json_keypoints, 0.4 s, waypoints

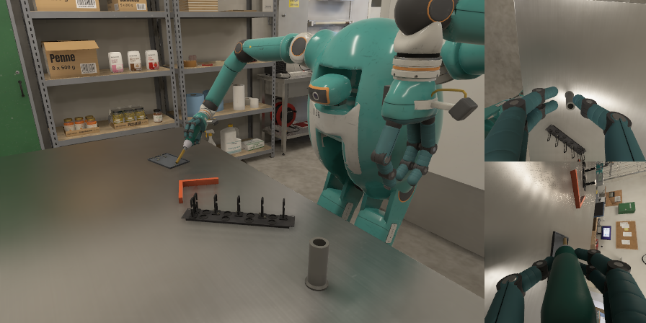R 351 -567 828, 71 58 -40, 32 25 91, 26, tips 0 -22 145, 12 21 146, -12 20 146. L 425 433 1041, 0 0 -100, 100 0 0, 22, tips 0 20 145, 12 -19 147, -12 -18 146. Base. Camera 883 732 1259, -48 -80 -36, -85 52 -2
{"right": {"points": [266.8, -636.4, 876.1, 344.1, -572.3, 806.7, 358.7, -560.9, 848.5], "thumb": [0.0, -22.4, 144.6], "index": [11.5, 21.2, 146.1], "middle": [-11.5, 19.7, 146.0]}, "left": {"points": [424.6, 433.2, 1160.7, 445.6, 433.1, 1040.8, 403.8, 433.1, 1040.7], "thumb": [0.0, 20.3, 145.0], "index": [11.5, -18.8, 146.6], "middle": [-11.5, -18.4, 146.2]}, "base": [0.0, 0.0, 0.000]}

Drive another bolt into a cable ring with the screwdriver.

{"right": {"points": [276.6, -632.5, 870.1, 356.4, -566.6, 807.3, 366.3, -558.8, 835.8], "thumb": [0.0, 4.3, 132.5], "index": [11.5, -1.4, 137.2], "middle": [-11.5, 0.5, 138.9]}, "left": {"points": [424.3, 433.3, 1161.1, 445.5, 433.3, 1041.1, 403.6, 433.2, 1041.0], "thumb": [0.0, 19.5, 145.0], "index": [11.5, -18.6, 146.5], "middle": [-11.5, -18.5, 146.2]}, "base": [0.0, 0.1, 0.000]}
